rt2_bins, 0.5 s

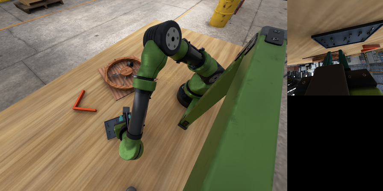R 214 349 46, 64 -40 -66, 54 84 0, 24. Camera 23 444 534, 34 -44 -83, -79 -61 0

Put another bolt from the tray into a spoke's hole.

0 129 128 123 128 128 128 203
